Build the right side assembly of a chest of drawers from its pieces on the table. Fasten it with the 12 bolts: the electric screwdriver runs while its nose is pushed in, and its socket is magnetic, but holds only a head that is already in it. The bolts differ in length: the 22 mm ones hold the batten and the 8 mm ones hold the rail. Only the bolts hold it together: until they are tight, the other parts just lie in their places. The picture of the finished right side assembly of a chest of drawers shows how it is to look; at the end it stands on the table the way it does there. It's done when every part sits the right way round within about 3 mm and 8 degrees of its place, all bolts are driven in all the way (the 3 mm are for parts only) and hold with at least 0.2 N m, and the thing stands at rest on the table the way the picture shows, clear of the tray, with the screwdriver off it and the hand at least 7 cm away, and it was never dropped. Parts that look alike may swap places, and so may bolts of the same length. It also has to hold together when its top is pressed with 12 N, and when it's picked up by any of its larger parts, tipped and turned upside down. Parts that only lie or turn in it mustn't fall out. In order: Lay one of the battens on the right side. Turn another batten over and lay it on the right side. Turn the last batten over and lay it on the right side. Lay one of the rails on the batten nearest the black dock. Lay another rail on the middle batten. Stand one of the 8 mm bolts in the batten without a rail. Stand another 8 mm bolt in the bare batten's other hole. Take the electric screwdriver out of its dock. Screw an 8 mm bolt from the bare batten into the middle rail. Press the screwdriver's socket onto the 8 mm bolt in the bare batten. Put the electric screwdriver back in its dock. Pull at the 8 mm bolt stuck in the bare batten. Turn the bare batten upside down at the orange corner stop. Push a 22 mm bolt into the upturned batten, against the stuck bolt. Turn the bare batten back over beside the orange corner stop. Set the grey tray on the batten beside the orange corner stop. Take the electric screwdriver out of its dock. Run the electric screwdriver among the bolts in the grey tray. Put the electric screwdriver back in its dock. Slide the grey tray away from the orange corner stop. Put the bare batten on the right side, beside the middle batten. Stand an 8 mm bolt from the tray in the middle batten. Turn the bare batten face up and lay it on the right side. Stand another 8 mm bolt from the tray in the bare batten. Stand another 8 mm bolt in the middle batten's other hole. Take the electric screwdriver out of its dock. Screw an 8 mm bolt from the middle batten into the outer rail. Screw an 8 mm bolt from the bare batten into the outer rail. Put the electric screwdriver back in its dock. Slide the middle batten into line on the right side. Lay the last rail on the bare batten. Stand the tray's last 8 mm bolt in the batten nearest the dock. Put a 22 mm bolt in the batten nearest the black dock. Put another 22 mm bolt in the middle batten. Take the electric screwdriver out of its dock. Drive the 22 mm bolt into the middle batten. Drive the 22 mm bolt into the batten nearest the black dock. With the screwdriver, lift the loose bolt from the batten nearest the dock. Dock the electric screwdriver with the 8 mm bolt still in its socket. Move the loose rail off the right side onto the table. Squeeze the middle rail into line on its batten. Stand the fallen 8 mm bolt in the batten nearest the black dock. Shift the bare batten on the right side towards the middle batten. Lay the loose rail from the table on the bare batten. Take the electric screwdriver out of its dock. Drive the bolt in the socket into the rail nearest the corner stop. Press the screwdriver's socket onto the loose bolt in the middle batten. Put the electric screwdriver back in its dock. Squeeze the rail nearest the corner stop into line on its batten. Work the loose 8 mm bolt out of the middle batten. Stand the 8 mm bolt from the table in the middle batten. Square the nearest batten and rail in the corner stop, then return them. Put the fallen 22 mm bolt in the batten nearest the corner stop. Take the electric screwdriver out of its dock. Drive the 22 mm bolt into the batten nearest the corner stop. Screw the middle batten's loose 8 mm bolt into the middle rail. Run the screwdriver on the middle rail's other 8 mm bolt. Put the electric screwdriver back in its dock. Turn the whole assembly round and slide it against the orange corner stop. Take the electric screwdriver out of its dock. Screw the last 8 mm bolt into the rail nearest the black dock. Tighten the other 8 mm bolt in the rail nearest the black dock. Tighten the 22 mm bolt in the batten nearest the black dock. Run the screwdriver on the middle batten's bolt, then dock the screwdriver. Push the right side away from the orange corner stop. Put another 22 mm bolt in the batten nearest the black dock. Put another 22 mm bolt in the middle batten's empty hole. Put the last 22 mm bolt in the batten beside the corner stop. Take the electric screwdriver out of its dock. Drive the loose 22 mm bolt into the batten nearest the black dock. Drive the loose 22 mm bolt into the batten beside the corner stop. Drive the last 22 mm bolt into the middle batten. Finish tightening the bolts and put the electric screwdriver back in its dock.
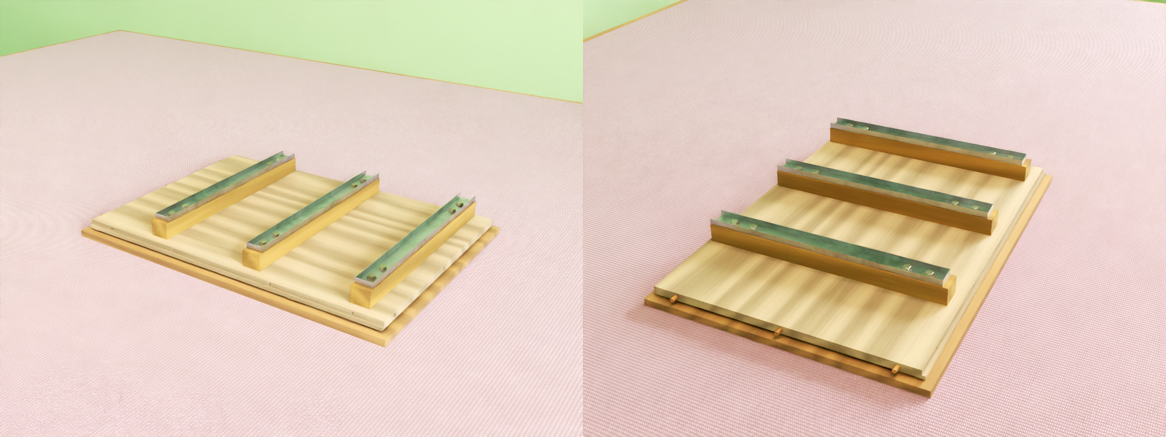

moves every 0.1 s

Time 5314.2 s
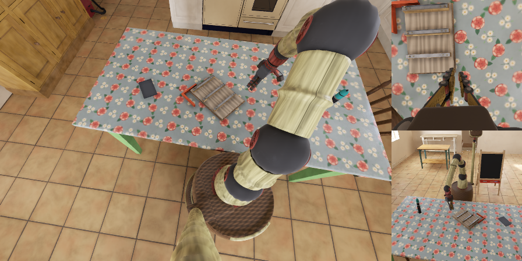C566 R583679402485598514574502567011e563546316

R503487499
R508483498500500500540
R517480497500500499540
R527481496499500499540
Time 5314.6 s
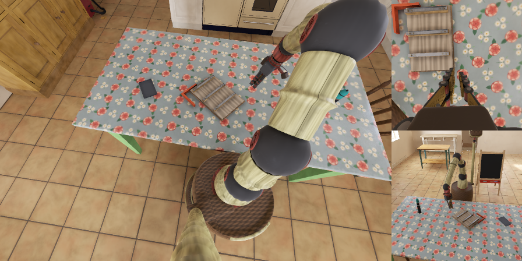C566 R587673402486598514574502567011e563544314

R537483495498500499540
R544484495498500498540
R548485495499500497540
R550485493499500497500
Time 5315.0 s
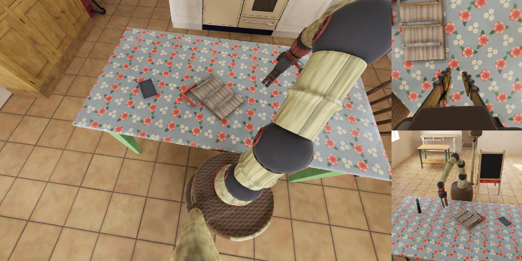C566 R602667401487599512574502567030e569545313

R550486493498500498500
R549487494498500498500
R549488495498500497500
R550488496498500497500
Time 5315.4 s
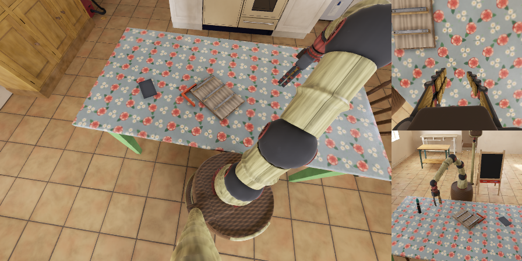C566 R626661398490599509574501567056e578548315

R550487496498500497500
R550486495499500497500
R550486493499500497500
R551486492498500497500
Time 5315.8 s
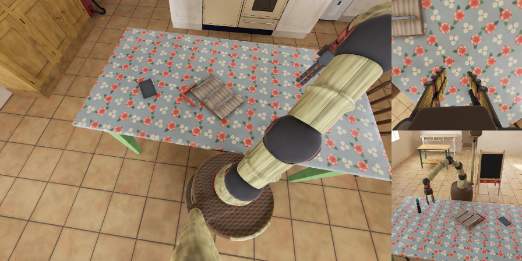C566 R645657397493600507574501567056e588553317

R551487491498500497500
R550486490499500497500
R547486486499500497500
R545487481499499497500
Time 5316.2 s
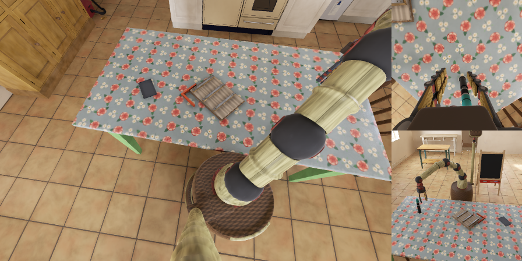C566 R669651392496600504574500567056e598560318

R542488475499500497500
R539488471498500497500
R533489472
R527490475499500498500
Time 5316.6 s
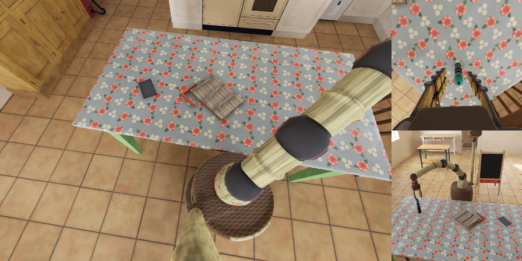C566 R686647382499600502574499568056e606563316

R518493481499500498500
R511495489
R504498494
hold
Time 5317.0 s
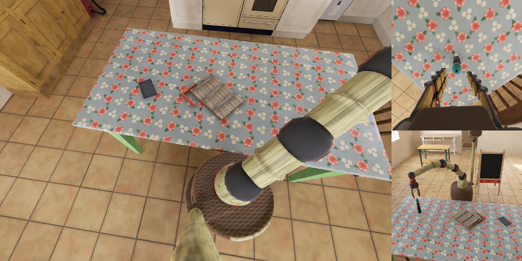C566 R692645377501600501574499568056e608564314

hold
R499498499
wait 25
R499499499
R499500499
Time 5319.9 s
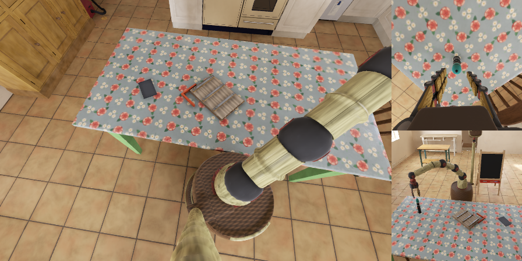C566 R692645377501600501574499568056e608564314

R499503499
R499506498
R499510498
R499514498
